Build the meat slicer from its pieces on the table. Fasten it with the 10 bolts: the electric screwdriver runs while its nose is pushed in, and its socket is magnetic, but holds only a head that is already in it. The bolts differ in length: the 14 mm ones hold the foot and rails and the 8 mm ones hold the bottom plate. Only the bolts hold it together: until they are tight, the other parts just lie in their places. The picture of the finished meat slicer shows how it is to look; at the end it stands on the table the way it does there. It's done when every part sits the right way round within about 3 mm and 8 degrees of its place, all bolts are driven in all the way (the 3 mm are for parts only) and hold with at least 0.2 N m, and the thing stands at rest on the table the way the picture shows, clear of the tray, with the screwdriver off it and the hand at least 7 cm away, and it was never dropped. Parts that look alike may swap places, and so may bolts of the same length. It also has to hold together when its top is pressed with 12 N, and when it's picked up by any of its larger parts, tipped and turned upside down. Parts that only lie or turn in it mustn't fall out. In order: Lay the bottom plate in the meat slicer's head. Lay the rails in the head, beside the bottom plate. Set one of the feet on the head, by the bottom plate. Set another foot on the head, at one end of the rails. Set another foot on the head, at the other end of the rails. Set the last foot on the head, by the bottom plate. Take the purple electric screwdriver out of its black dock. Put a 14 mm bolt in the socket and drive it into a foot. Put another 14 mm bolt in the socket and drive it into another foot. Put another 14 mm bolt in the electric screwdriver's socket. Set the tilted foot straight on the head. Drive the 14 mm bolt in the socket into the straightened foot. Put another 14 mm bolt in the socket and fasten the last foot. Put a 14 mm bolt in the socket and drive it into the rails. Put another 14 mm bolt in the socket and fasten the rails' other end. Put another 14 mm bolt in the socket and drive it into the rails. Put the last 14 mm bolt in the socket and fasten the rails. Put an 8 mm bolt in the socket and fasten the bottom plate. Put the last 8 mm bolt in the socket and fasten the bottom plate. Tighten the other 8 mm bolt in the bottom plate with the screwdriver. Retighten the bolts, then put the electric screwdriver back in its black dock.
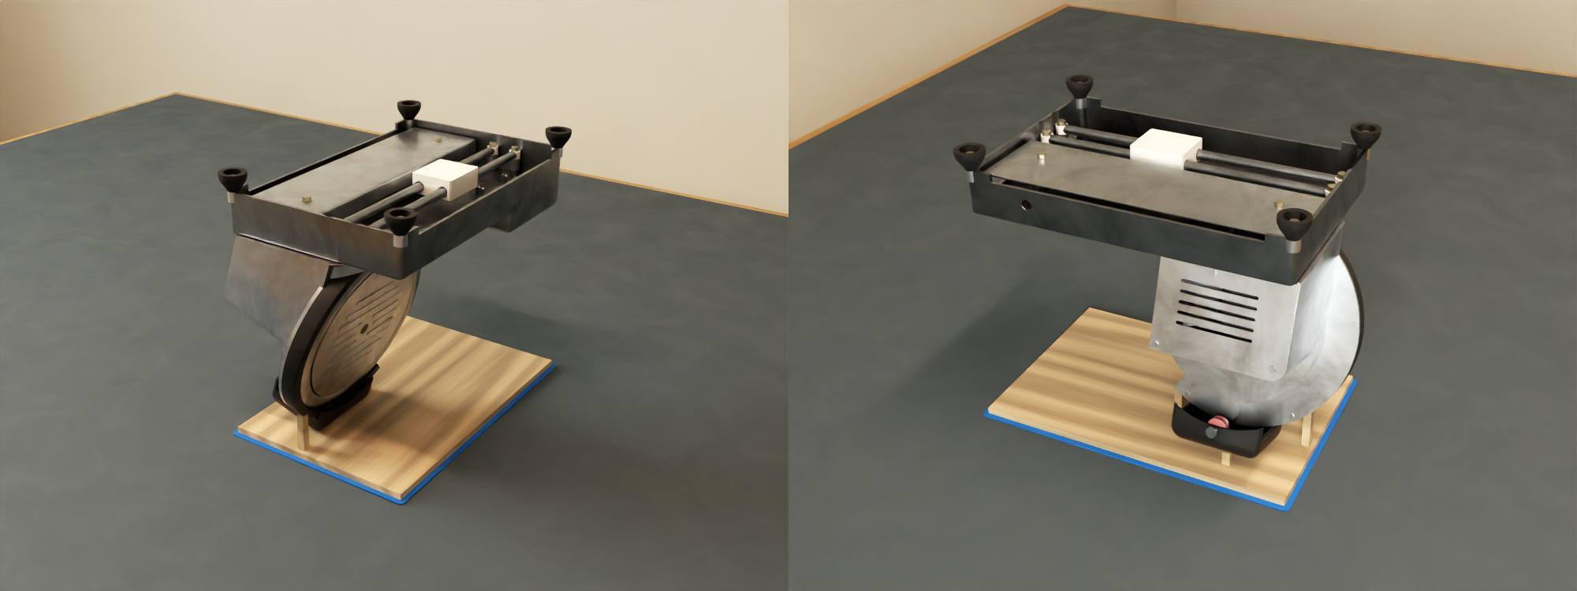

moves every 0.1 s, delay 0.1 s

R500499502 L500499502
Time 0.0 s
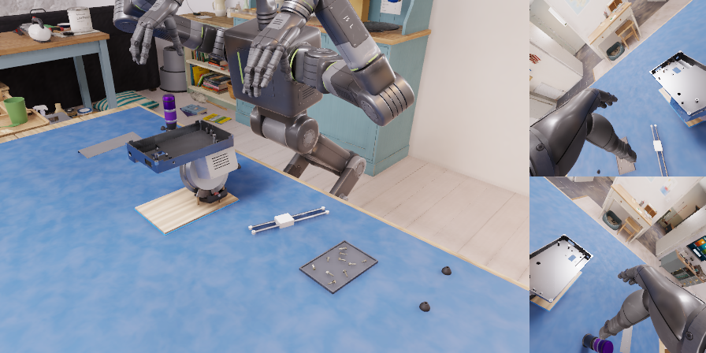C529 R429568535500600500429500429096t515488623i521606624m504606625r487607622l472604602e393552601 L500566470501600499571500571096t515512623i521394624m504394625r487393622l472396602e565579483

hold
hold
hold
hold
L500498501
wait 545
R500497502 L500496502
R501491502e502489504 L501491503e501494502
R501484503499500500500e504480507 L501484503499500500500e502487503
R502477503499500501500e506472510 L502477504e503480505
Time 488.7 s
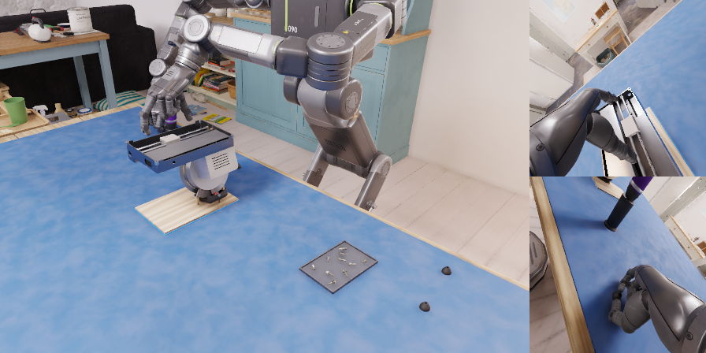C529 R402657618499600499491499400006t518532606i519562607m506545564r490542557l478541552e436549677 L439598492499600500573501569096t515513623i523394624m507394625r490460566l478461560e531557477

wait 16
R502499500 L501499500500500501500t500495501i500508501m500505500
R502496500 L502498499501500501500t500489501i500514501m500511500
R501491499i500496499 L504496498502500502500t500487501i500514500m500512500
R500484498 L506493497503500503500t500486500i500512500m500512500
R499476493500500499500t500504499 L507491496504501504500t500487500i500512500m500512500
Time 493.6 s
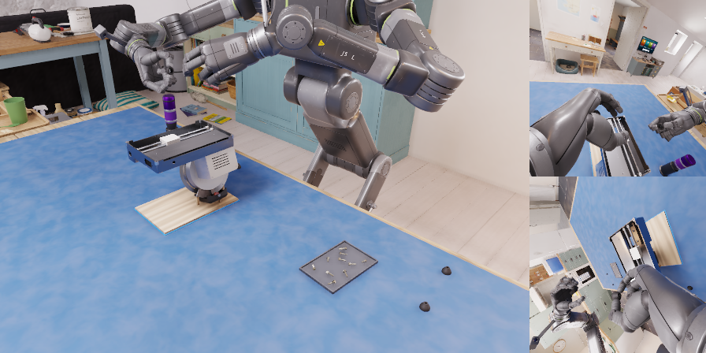C529 R443570507583477449496589454005t518533606i518562607m506545564r490542557l478541552e420569622 L464559478444555562576504564036t515479624i523428625m507428625r490460566l478461559e583564466

R528483465509512476500 L507488499507501507500
R522486472507509480500e501497481 L502493502506501506500
R516489481505507486500 L497497507504500504500
R509493489503505492500 L492503512503500502500
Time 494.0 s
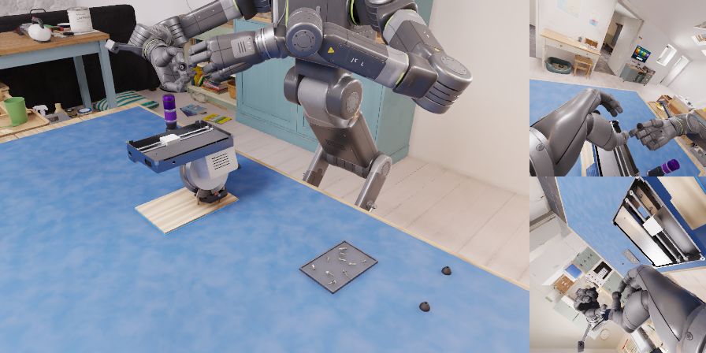C529 R453564493564461434519591464005t518533606i518562607m506545564r490542557l478541552e421570613 L466555478441544567577506564036t515479624i523428625m507428625r490460566l478461559e587565467

R504497496502502496500 L488507517
L487508518
L488507516
L491506512
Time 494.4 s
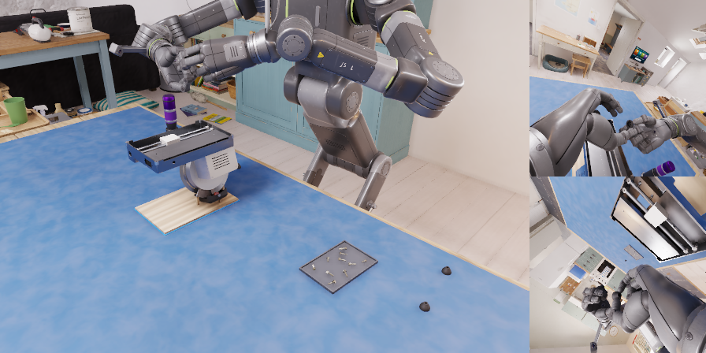C529 R454563490560459431523591466005t518533606i518562607m506545564r490542557l478541552e420568611 L461558483440542568577505564036t515479624i523428625m507428625r490460566l478461559e584568467

L494505509
L497502506
L499500503
hold
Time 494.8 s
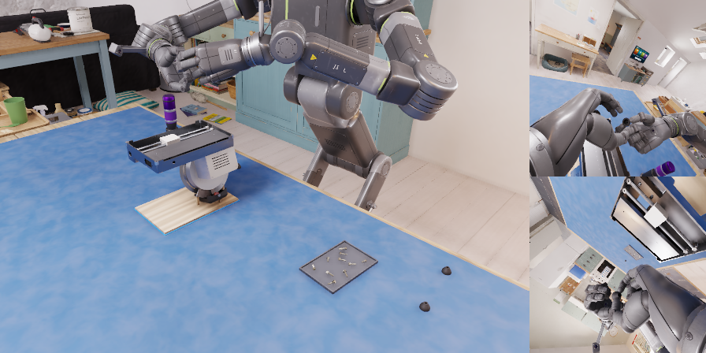C529 R454563491560459431522591466005t518533606i518562607m506545564r490542557l478541552e420568611 L459560486440542568577505564036t515479624i523428625m507428625r490460566l478461559e581569468

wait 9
Ri501496498
hold
hold
hold
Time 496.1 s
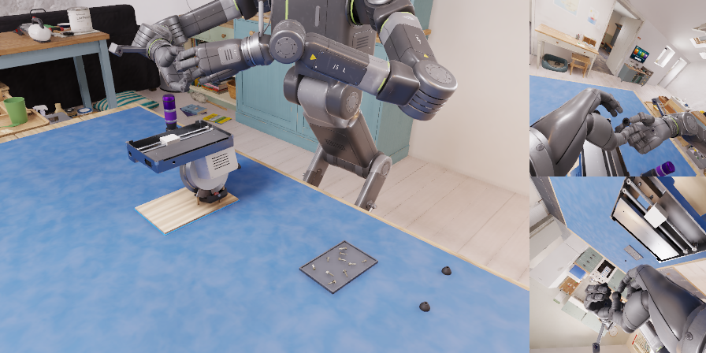C529 R454563491560459431522591466005t518533606i518562607m506545564r490542557l478541552e420568611 L459560486440542568577505564036t515479624i523428625m507428625r490460566l478461559e581570468

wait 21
L500499502
L498499503
L496500504499500500500
L494502505
L492503507
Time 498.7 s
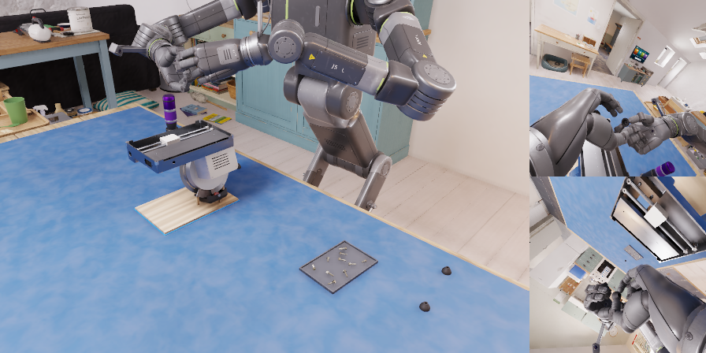C529 R454563491560459431522591466005t518533606i518562607m506545564r490542557l478541552e420568611 L458560487440542568577505564036t515479624i523428625m507428625r490460566l478461559e580570468

L492503508499500499500
L493503507
L495502506
L496502505
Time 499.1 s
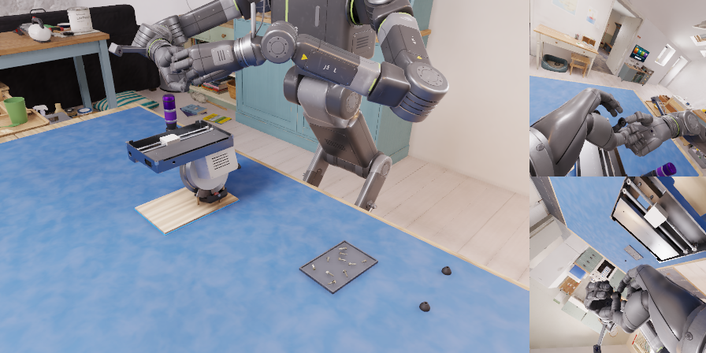C529 R454563491560459431522591466005t518533606i518562607m506545564r490542557l478541552e420568611 L455562489441544568577506564036t515479624i523428625m507428625r490460566l478461559e576571468

hold
L499500502
hold
Lt500497500i500503500m500504500
Lt500496500i500504500m500505500
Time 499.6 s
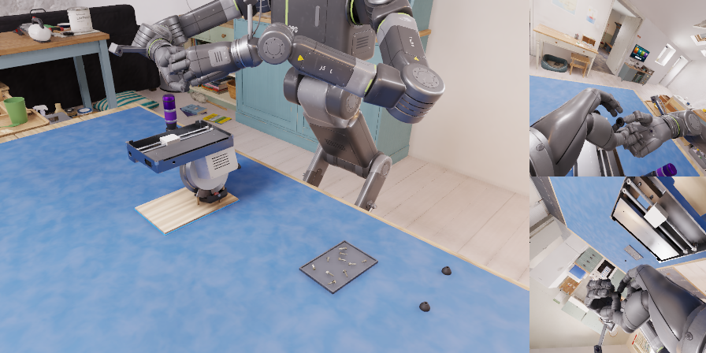C529 R454563491560459431522591466005t518533606i518562607m506545564r490542557l478541552e420568611 L454563490440544567577506564036t515479624i523428625m507428625r490460566l478461559e575571468

Lt500496500i500504500m500505500
Lt500496500i500504500m500505500
Lt500497500i500504500m500505500
Lt500497500i500504500m500505500
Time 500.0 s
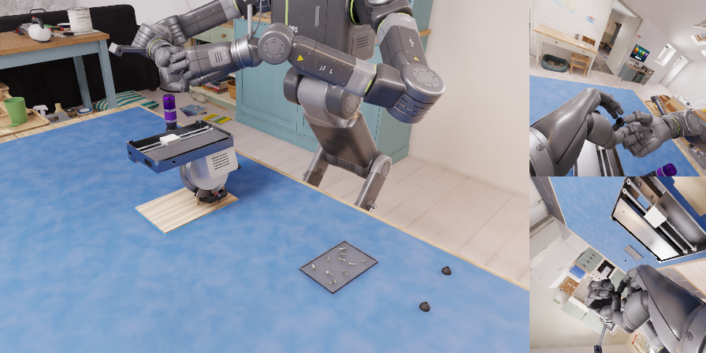C529 R454563491560459431522591466005t518533606i518562607m506545564r490542557l478541552e420568611 L454563490440544567577506564026t515474624i523432625m507433625r490460566l478461559e575571468

Lt500497500i500504500m500505500
Lt500496500i500504500m500505500
Li500504500m500506500
Lt499496500i500504500m500506499
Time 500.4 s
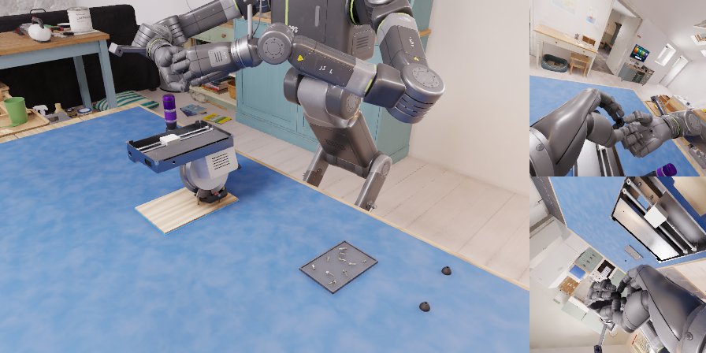C529 R454563491560459431522591466005t518533606i518562607m506545564r490542557l478541552e420568611 L454563490440544567577506564017t516471624i523437625m507440626r490460566l478461559e575571468

Lt499501500i500504500m500500499
Li500505500
Lt500497499i500501500m499503499
Lt501492499i499502499m499506499r500500498l501500499
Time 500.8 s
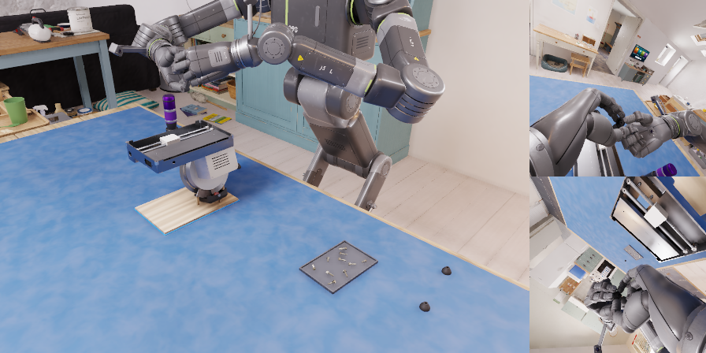C529 R454563491560459431522591466005t517533606i518562607m506545564r490542557l478541552e420568611 L454563490440544567577506564015t515471624i524441626m507440625r490460566l478461559e575571468

Lt501490498i499503498m500507498r500500497l501500497
hold
Lt500492498i499504499r500500497l500500497
Ri500496499 Lr500500497l500500498
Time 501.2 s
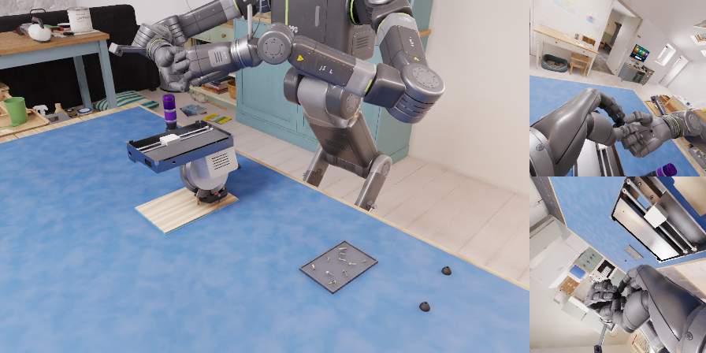C529 R454563491560459431522591466005t517533606i518562607m506545564r490542557l478541552e420568611 L454563490440544567577506564012t515469624i524441625m507442626r490460563l479461557e575571468

Ll500500498
Lr500500497l500499498
Ll500499498
Lr500499498l500499498
Lr500499498l500499498
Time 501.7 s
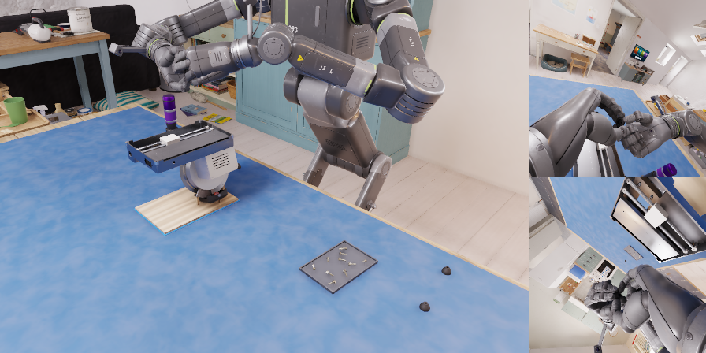C529 R454563491560459431522591466005t517533606i518562607m506545564r490542557l478541552e420568611 L454563490440544567577506564012t515469624i523441625m507442626r490460559l479460553e575571468

hold
Lr499499499
Li500503499
Lr499498499
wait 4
Ri501496498 Lm499506498
Lt499492498m499506497
Rt500503499i500497499
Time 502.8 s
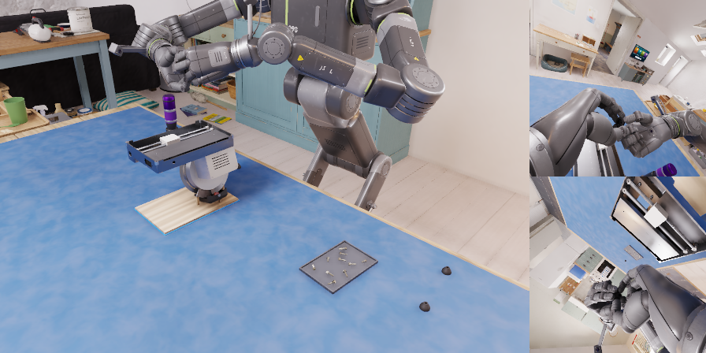C529 R454563491560459431522591466005t517533606i518561607m506545564r490542557l478541552e420568611 L454563490440544567577506564012t515469624i524441625m507442626r490457557l478459552e575571468

Rt500501500i500499500
Rt500499500i500501500
Rt500498500i500502500
Rt500497501i499503500
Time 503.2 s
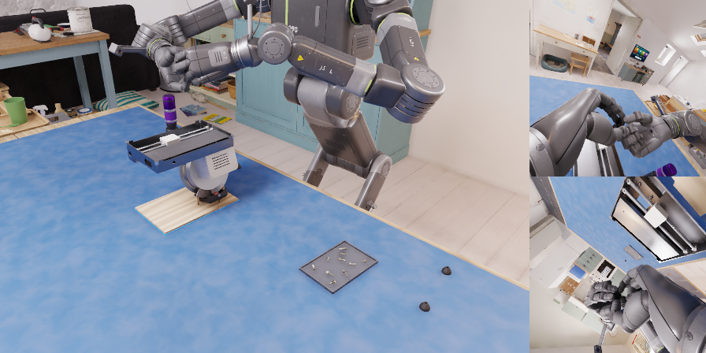C529 R454563491560459431522591466006t517532606i518562608m506545564r490542557l478541552e420568611 L454563490440544567577506564011t515469624i524442625m506443625r490457557l478459552e575571468

Rt500497500i499503500
Rt500493500i499506500m500499503r500500502l500499502
Rt500493501i499506500m500499506r500500504l501498503
Rt500495500m500500506r500499503l500498505
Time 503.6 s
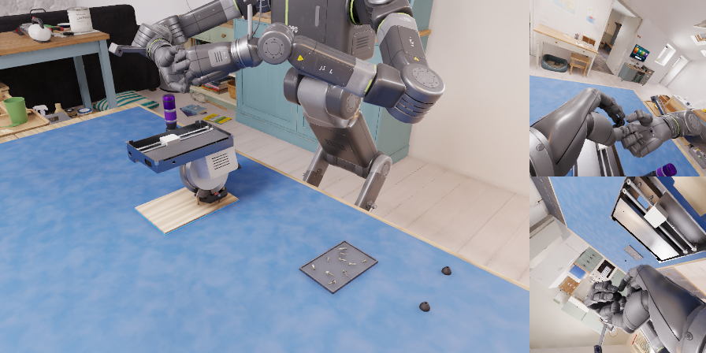C529 R454563491560459431522591466014t517527607i517567608m506544565r490542558l478541553e420568611 L454563490440544567577506564012t515469624i524442625m506443625r490457557l478459552e575571468

Rm500500506r501497504l500499504
Rm500500505r500498504l500500504
Rl501500502
Rm500500502r500500502l501500502
